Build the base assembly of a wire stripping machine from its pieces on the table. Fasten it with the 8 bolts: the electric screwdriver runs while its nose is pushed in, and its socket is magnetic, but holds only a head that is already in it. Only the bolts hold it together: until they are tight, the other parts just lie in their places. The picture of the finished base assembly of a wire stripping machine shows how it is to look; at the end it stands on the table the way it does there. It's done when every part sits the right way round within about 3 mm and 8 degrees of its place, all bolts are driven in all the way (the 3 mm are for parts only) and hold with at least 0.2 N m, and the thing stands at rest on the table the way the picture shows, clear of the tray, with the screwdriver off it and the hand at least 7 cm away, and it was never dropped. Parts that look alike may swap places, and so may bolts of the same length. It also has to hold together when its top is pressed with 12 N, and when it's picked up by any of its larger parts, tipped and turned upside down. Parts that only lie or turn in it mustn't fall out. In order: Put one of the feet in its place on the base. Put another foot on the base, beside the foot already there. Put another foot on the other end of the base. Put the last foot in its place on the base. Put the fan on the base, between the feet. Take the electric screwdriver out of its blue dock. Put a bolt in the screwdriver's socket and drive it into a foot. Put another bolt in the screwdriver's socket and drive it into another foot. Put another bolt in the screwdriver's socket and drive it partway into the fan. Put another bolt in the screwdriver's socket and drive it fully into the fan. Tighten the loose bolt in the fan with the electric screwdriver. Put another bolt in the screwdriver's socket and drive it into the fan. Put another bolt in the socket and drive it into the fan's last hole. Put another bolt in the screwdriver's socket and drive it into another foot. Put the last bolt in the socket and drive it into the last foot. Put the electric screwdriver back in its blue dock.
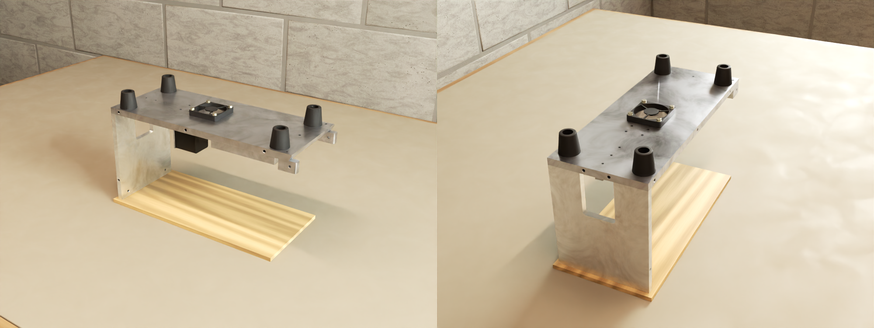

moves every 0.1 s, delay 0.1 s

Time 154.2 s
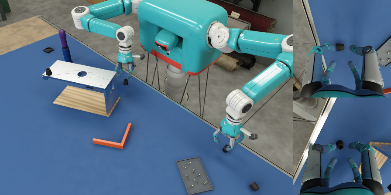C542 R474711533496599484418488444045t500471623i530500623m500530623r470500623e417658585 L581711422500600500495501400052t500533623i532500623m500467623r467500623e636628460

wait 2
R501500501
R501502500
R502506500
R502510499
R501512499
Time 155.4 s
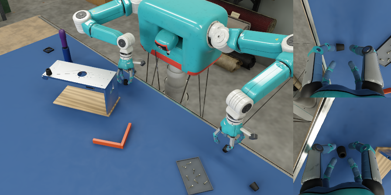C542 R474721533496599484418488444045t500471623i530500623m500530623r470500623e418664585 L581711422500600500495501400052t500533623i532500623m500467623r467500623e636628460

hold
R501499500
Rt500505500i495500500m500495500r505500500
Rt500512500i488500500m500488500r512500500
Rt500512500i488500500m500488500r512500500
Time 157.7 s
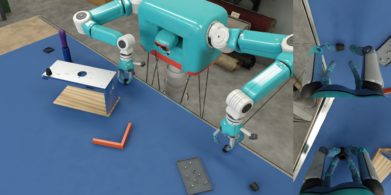C542 R475722533497599484418488444017t500485622i515500621m500516622r484500622e418665585 L581711422500600500495501400052t500533623i532500623m500467623r467500623e636628460

hold
hold
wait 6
R500497501
R500494501
R500490500
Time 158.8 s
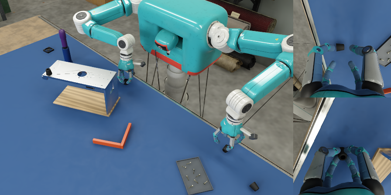C542 R474721533497599484418488444017t500485622i515500622m500516622r484500622e418664585 L581711422500600501495501400052t500533623i532500623m500467623r467500623e636628460

R499485500
R496478499500501500500
R491472499500503500500
R485468499500505500500
R479467498500508499500i484499492
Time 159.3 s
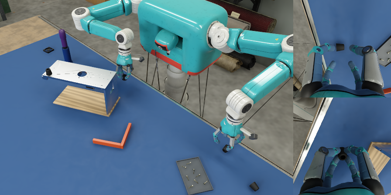C542 R471711533496599484416488447017t500486622i515500622m500516622r484500622e416656587 L581711422500600501495501400052t500533623i532500623m500467623r467500623e636628460

R473467496501511499500i484499492
R468468495501512500500
R465469495500513500500
R462470495500514500500
R461472494501514500500i484499491
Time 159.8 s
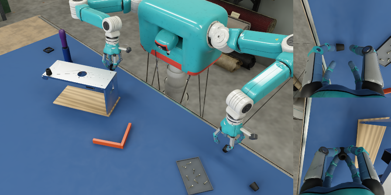C542 R454694530494599485406489467017t500486622i515500622m500516622r485500622e413645596 L581711422500600501495501400052t500533623i532500623m500467623r467500623e636628460

R461473493501514501500i484499491
R460474493500514501500i484499491
R459475494500514500500i484499492r518499490
R458476494500514500500i484499492r518499490
R457479493500514501500i484499492r518499490
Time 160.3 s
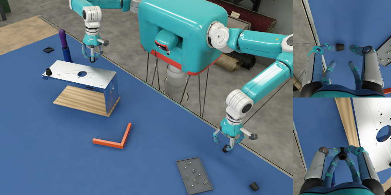C542 R431680527490599489401490493017t500486622i515500622m500516622r485500622e413638600 L581711422500600500495500400052t500533623i532500623m500467623r467500623e636628460

R456481493500514501500i484499492r518499490
R457485493500514501500i484499491
R459489494500513502500i484499491
R464493495499511502500i484499492r518499490
R470497495499509501500i484499492r518499490
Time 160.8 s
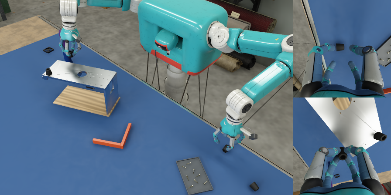C542 R408672523486599492402488519017t500486622i515500622m500516622r485500622e413636598 L581711422500600500495500400052t500533623i532500623m500467623r467500623e636628460

R478500496500507501500i484499492r518499490
R486502498500504501500i484499492r518499490
R492502499i484499492r518499490
Ri484499491r518499490
Ri484499491r518499490
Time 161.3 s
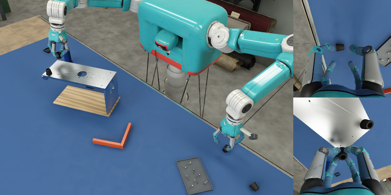C542 R398674522485599493405487527017t500486622i515500622m500516622r485500622e414636596 L581711422500600500495500400052t500533623i532500623m500467623r467500623e636628460

Ri484499491r518499490
Ri484499492r518499490
Ri484499492r518499490
Ri484499492r518499490
Ri484499491r518499490
Ri484499491r518499490
Ri484499491r518499490
Ri484499492r518499490
Ri484499492r518499490
Ri484499492r518499490
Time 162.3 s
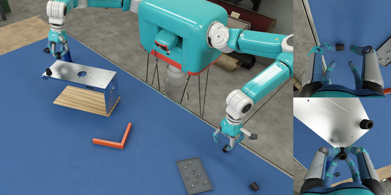C542 R398674522485599493405487527017t500486622i515500622m500516622r485500622e414636596 L581711422500600501495501400052t500533623i532500623m500467623r467500623e636628460

Ri484499491r518499490
Ri484499491r518499490
Ri484499491r518499490
Ri484499492r518499490
Ri484499492r518499490
Ri484499492r518499490
Ri484499491r518499490
Ri484499491r518499490
Ri484499491r518499490
Ri484499492r518499490
Ri484499492r518499490
Ri484499492r518499490
Ri484499491r518499490
Ri484499491r518499490
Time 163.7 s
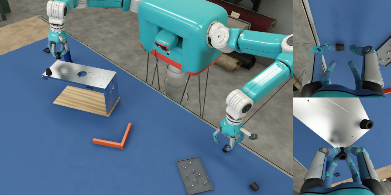C542 R398674522485599493405487527017t500486622i515500622m500516622r485500622e414636596 L581711422500600501495501400052t500533623i532500623m500467623r467500623e636628460

Ri484499491r518499490
Ri484499492r518499490
Ri484499492r518499490
Ri484499492r518499490
Ri484499491r518499490
R500499501i484499491r518499490
R501500501i484499491r518499490
R501503501i484499492r518499490
R501507501i484499492r518499490
R501509501i484499492r518499490
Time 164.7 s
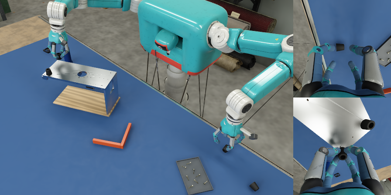C542 R398676522485599493405487527017t500486622i515500622m500516622r485500622e414637597 L581711422500600501495501400052t500533623i532500623m500467623r467500623e636628460

R501508501i484499491r518499490
R501506500i484499491r518499490
R500505500i484499491r518499490
R500503501i484499492r518499490
R501501501i484499492r518499490
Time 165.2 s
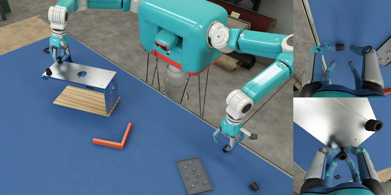C542 R398680522485599493405487527017t500486622i515500622m500516622r485500622e413639597 L581711422500600501495501400052t500533623i532500623m500467623r467500623e636628460

Rt500506497i492499497m500490496r510499496
Rt500500499i499500500m500499500r501500500
Rt500499500i501500500m500501500r499500500
Rt500497500i502500500m500502500r497500500
Rt500497500i503500499m500503499r497500499
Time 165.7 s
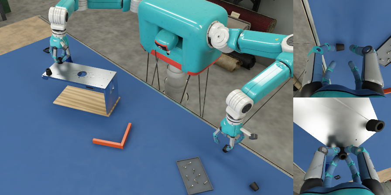C542 R398681522485599493405487527021t500483622i517500623m500518623r483500623e413640597 L581711422500600500495501400052t500533623i532500623m500467623r467500623e636628460

Rt500492501i508500500m500508500r491500500
Rt500489500i511500500m500510500r489500500
Rt500491501r491500501
Ri506500501
R500499501t500497501m500503501
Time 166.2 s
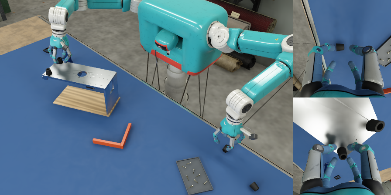C542 R399681522485599493405487527043t500472623i528500623m500528623r472500623e413640597 L581711422500600501495501400052t500533623i532500623m500467623r467500623e636628460

R500498501
R501497501t500499500i501500500r499500500
R501493500
R501488500
R500483501
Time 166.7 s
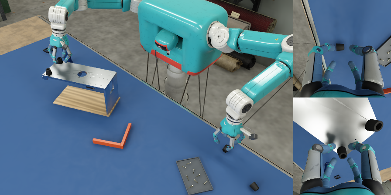C542 R399679522485599493405487527046t500470623i529500623m500530623r471500623e413639597 L581711422500600501495501400052t500533623i532500623m500467623r467500623e636628460

R500479501
R500478500
R500482500
R501488500
R501494500
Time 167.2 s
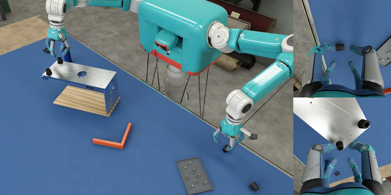C542 R398670522485599493405487527046t500470623i530500623m500530623r471500623e414634596 L581711422500600500495501400052t500533623i532500623m500467623r467500623e636628460

hold
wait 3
Rt500499500i502500501m500501500r498500501
Rt500490503i514500503m500509503r486500503
Rt500478504i538500501m500525504r462500501
Rt500466501i550500493m500536500r450500493
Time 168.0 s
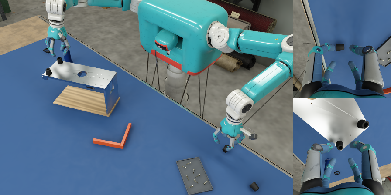C542 R398670522485599493405487527066t500460626i544500627m500539627r456500627e414634596 L581711422500600501495501400052t500533623i532500623m500467623r467500623e636628460

Rt500469498i545500487m500533497r455500487
Rt500481497i533500484r467500484
Rt500490497i517500490m500510497r483500490
Ri510500493r490500492
hold
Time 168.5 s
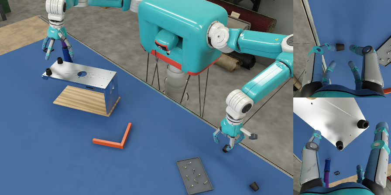C542 R398670522485599493405487527126t500428624i594500611m500572624r407500611e414634596 L581711422500600501495501400052t500533623i532500623m500467623r467500623e636628460

hold
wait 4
Rr500500501
hold
hold
hold
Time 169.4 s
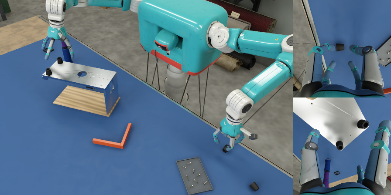C542 R398670522485599493405487527126t500427623i596500609m500573623r404500608e414634596 L581711422500600501495501400052t500533623i532500623m500467623r467500623e636628460

hold
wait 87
R500498501
R499493503500501499500 L500500499
R497487507499502499500t500503500m500497500 L499503498
R493479515499506499500t500511500m500489500 L498507497
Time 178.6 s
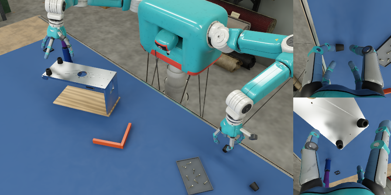C542 R398667523485599492405488529126t500428623i596500609m500572623r404500609e414633597 L581712422500600501494501400052t500533623i532500623m500467623r467500623e635629459

R488474524499511499500t500512500m500488500 L497511496
R484476531498516498500t500511500m500489500 L497513497
R481481537498519497500t500507500m500489500 L499514498
R479486541499521497500t500505500m500489500 L500513499
R479490542499522497500t500505500m500489500 L501511500
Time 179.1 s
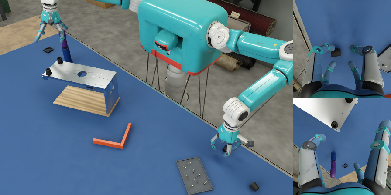C542 R388657541487599494418493557097t500444624i596500609m500554624r404500609e413629610 L579720420500600501495501400052t500533623i532500623m500467623r467500623e634635456

R480494542498522497500t500506500m500489500 L500507501
R480497541498521497500t500507499m500489496 L500503501t500497500i498500500m500502500r502500500
R479501541499521497500t500508500m500489493 L501501500t500489500i489500500m500511500r510500500
R479504541499522497500t500508500m500495496 L501500500t500488500i488500500m500512500r511500500
R478506542499522497500t500508498m500495495 Lt500489500i488500500m500512500r511500500
